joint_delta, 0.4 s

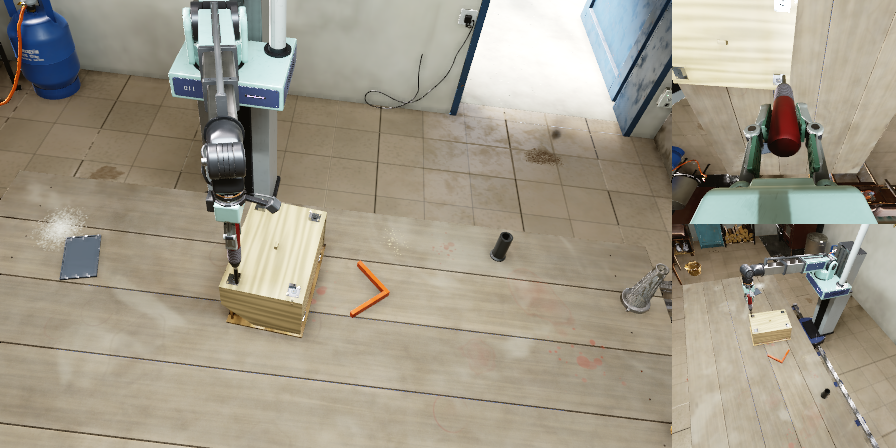R joints -16 101 152 152 1 -100 -76, 774 211 341, 1 1 -100, 100 3 1, 31. Torso joints 695. Base. Camera 1569 442 1339, -66 -1 -75, -10 99 8

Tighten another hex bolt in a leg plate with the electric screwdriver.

R500494499499500505500490 B500500500
